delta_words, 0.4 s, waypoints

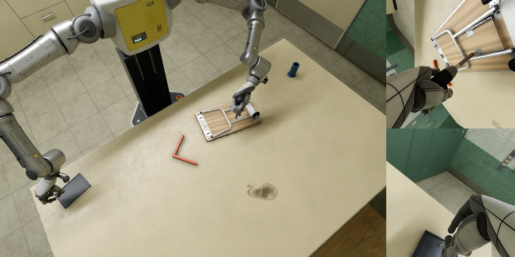R -675 1079 237, 2 100 -9, -72 -5 -69, 0, tips 18 40 122, 19 62 124, 7 47 80, -11 43 71. L 200 983 599, 7 31 -95, 88 -46 -9, 0, tips 25 -81 121, 25 -86 104, 5 -59 91, -12 -47 83. Base. Camera 1894, -4 88 47, 100 5 0

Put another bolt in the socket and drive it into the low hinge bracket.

R up 1t500500500i500499499m500500500r500500500 L right 2 down 2 near 3 tipaway 0t504485488i500507499m500501496r500500497 B500499500
